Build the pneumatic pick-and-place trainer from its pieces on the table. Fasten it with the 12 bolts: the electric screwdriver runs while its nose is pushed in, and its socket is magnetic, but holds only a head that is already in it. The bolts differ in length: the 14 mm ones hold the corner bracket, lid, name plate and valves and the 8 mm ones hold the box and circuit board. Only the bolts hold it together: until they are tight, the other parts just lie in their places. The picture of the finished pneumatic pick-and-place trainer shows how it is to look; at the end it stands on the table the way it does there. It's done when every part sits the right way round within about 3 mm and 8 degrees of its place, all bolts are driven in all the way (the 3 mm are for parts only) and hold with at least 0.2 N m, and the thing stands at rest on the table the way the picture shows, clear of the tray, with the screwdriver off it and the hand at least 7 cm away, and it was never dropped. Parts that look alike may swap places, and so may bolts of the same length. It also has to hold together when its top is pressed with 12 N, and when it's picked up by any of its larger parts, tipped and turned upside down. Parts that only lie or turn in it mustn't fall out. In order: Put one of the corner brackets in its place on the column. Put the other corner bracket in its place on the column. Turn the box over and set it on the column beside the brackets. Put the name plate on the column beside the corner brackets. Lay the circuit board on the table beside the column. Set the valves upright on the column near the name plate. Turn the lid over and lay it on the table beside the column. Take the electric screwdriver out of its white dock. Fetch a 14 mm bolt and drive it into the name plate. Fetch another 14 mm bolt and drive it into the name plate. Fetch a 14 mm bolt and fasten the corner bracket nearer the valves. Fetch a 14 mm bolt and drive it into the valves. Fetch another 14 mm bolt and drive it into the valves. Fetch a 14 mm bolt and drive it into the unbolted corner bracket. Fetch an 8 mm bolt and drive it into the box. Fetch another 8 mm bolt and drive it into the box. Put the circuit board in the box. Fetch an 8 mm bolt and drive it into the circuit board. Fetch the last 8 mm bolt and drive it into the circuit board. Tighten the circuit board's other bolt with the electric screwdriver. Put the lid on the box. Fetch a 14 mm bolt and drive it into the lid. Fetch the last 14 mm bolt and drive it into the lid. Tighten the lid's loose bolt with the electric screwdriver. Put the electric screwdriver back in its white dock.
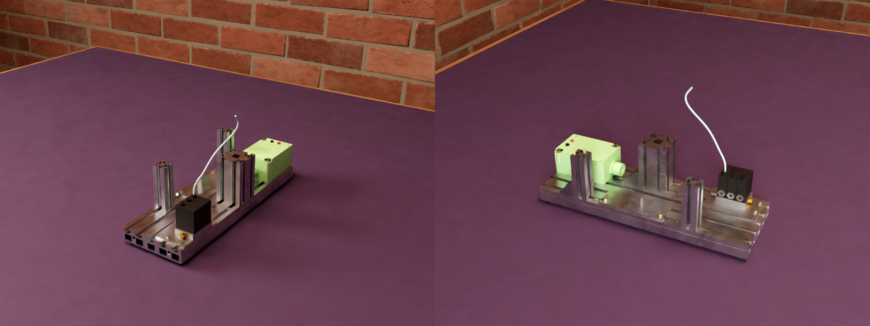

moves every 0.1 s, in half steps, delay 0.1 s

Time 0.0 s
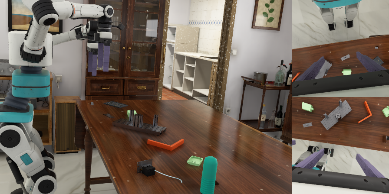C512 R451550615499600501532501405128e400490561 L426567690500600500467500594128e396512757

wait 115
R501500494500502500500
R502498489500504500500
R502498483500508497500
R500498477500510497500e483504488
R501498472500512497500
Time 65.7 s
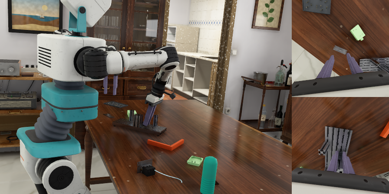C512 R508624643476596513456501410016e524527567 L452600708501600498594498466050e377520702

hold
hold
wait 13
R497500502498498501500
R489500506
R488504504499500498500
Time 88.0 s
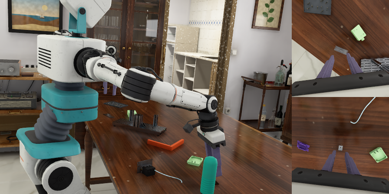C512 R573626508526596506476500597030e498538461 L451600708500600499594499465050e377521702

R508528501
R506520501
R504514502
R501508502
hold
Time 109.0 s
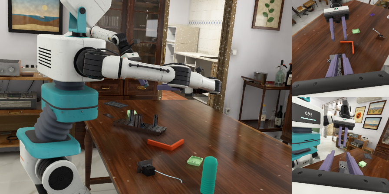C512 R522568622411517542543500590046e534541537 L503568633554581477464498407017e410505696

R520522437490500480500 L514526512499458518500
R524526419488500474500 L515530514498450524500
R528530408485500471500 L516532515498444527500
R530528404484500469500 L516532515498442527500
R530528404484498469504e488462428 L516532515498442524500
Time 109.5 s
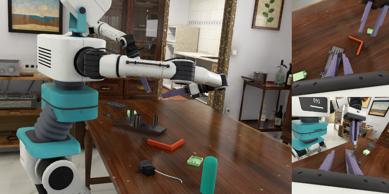C512 R528575602417540540544500590046e535534522 L508576636542591496506493400017e422499688

R532530403486498468500 L517532512497442522500
R532530403486498468500 L516532511494440522500
R532530403483498468500 L516532511492440519500e551508458
R533528405483500468500 L517534509492440516500
R533528402484500469500 L517532509492440513500
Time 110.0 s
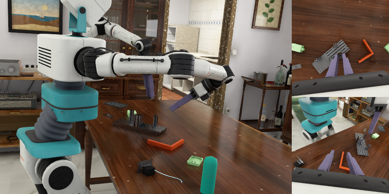C512 R537583575434568532543500590050e530527502 L512585639519598509561495421017e438499676

R534528399484498469500 L519532508491440512500
R532526400484498469500 L520532507489440508500
R533524402484500469500 L519532505489440506500
R533524402484500469503 L519530505491438504500
R533526402484500469500 L522530506492438503500
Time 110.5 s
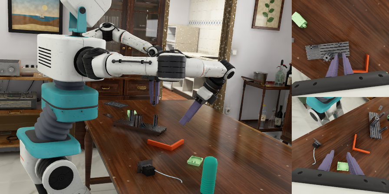C512 R546590548458588521544500590050e521527483 L518594641505600506595497468017e448506669

R535526403484498469500 L522532506491438502500
R535524403484498469500 L523532507493438500500
R533522402484500469497 L524532509496438501500
R531522406484500469500 L525532506496438501500
R528520418485500474500 L525532506497436500500
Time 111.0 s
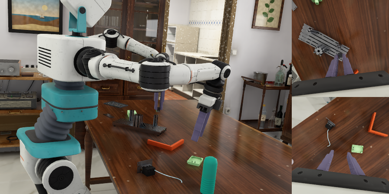C512 R555597521486599507543500590053e508532469 L524602643500600501596500527017e454514664

R523514435489500478500 L523532507499436498500
R516510455492500486500e475518484 L524532509499438498500
R508506474495500494500 L524530509500438500500
R503502490 L523532510502440499500
R502500499499500498500 L516534511502446499500
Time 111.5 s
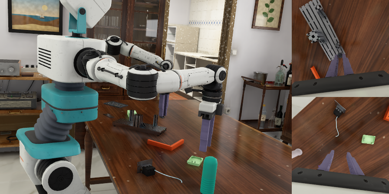C512 R560600508500600500543500590050e500537462 L532612646501600500559500581017e460525657

L498542511500462500500
L484544512500480500500e496508511
L483536511502492499500
L488522507
L494508505
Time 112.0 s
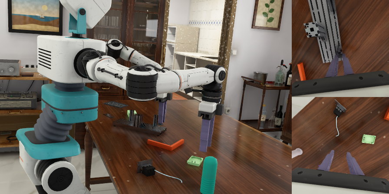C512 R560600508500600499543501590050e500538462 L530621649501600500542499591017e460527658

L497502502498500501500
hold
hold
hold
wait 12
L496500501
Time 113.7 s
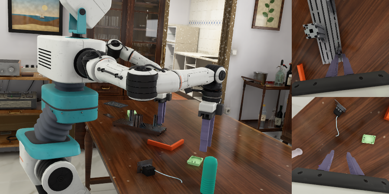C512 R560600508500600499543500590050e500538462 L529622649501600500542500591017e459528659

L489500506
L490502507
L495508504
L500510500
L500510500
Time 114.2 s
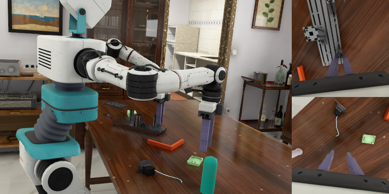C512 R560600508500600499543500590050e500538462 L527623650501600500542500591017e458527661

L500508500
L500504500
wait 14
L500502500500500500515
L500502500500500500511
hold
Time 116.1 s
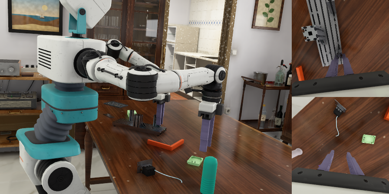C512 R560600508500600499543500590050e500538462 L527624650501600500542500591017e458528661

L500502500
hold
hold
hold
L500492500
L500480500
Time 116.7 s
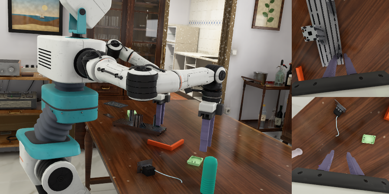C512 R560600508500600499543500590050e500538462 L527624650501600500542500591028e458528661

L500464500
L500452500
L500454500
L500466500
L499482498
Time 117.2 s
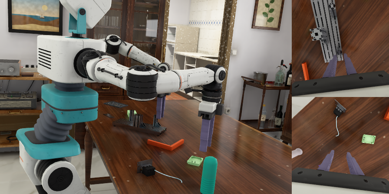C512 R560600508500600499543500590050e500538462 L527613650501600500542500591028e457521662

L500494500500500500500
hold
hold
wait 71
L500500500500500500505
L497494502500502500500
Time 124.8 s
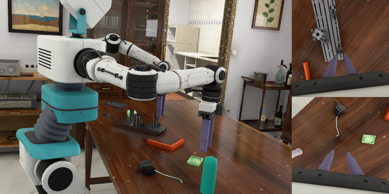C512 R560600508500600499543500590050e500538462 L527613650501600500542500591028e457521662

L493486508501504502509
L486480521506510505500
L474480535511516512511
L458484554518526517500
L447486573523534520513
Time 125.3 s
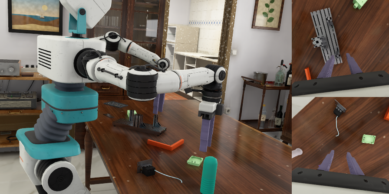C512 R560600508500600499543500590050e500538462 L523609656495600506551497586048e456518663

L440488583527538522500e485484516
L437492588528540524511e482492526
L437496588528540524500e478500534
L439496589530540523512e474508542
L442502589530540523500e473512543
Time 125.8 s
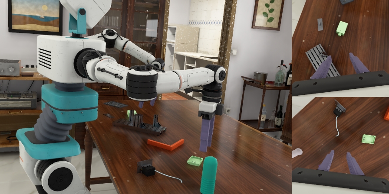C512 R560600508500600499543500590050e500538462 L506606679483592536580492559082e451515669

L444506588530540523509e470518543
L446520584528538524500e469534546
L452534579526536521500e468550547
L464546562521528514500e477552535
L476558538514518509500e487558522
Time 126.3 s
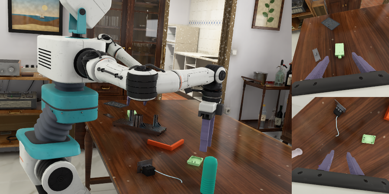C512 R560600508500600499543500590050e500538462 L492612702484576563597499525093e442522682

L489550521508510504500
L494538509504504502505
L498520504
hold
hold
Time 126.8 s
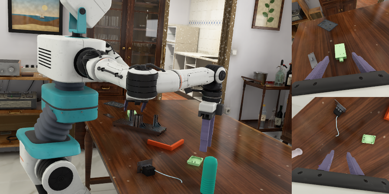C512 R560600508500600499543500590050e500537462 L489622706486571569598501519093e441532684

hold
L502500499500500500497
hold
hold
hold
hold
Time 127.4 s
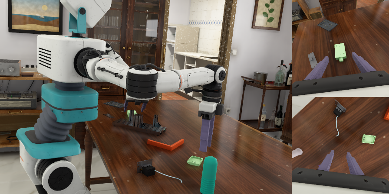C512 R560600508500600499543500590050e500537462 L490622706487571569598501519095e441532684

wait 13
L500500500500500500489
L498504504
L497512510500500500469
L497522520e488526511
L496528528500500500468e482538516
Re500500500 L495528529
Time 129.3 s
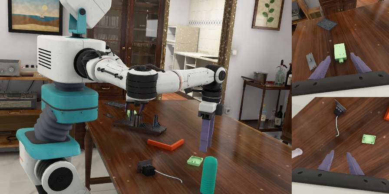C512 R560600508500600499543501590050e500538462 L489626709486572568598501519069e440535685

L495522524e490516507
Re500490500 L496516518
L496516511e494512505
Re500492500 L500504507
Le495506504
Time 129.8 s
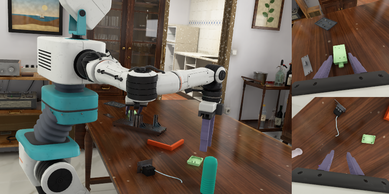C512 R560600508500600499543500590050e500539462 L488631714486572568598501519063e438540687

Re500490500 L501498502
L498504501500500500500
L503498500
L499502498500500500460
L500500500500500500460
